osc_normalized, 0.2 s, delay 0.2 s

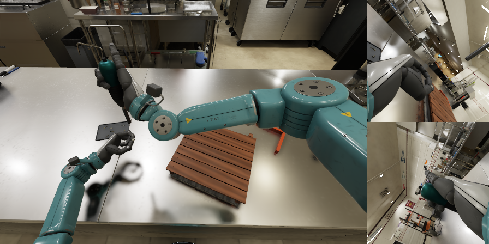R 472 221 407, -6 92 38, 99 9 -5, 0, tips 66 96 78, 20 31 83, 5 25 69. L 480 176 118, 0 -99 14, -100 0 0, 0, tips 18 -41 105, 19 -53 107, 7 -45 63. Base. Head 0 48. Camera 151 0 591, 67 0 -74, 0 -100 0

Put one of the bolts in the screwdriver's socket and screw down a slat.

[0.002, 0.002, 0.000, -0.001, -0.003, 0.015, 1.00, 0.000, 0.000, 0.000, 0.000, 0.000, 0.000, 0.000, 0.000, 0.000, 0.003, -0.001, 0.003, -0.007, 0.008, 0.007, 1.00, 0.000, 0.000, 0.000, 0.000, 0.000, 0.000, 0.000, 0.000, 0.000, 0.000, 0.000, 0.000, 0.000, 0.000]
